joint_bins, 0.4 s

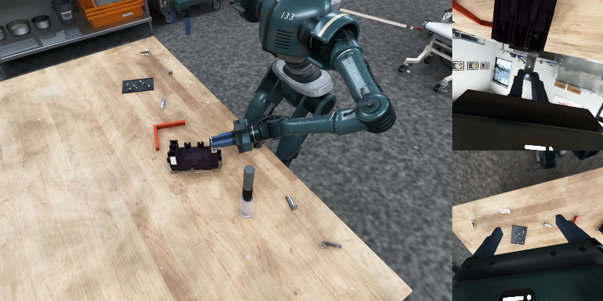R joints 106 80 -83 124 -75 107 -134, 330 -342 1049, 0 0 -100, 0 100 0, 110. L joints 83 66 -122 121 -44 -33 -58, 496 185 902, 83 -49 -26, 50 86 0, 17. Torso joints 366. Base. Camera 855 801 1654, -36 -56 -75, -83 55 0

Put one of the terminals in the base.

128 128 128 128 128 128 128 255 122 124 130 123 121 126 133 1 128 128 128 128
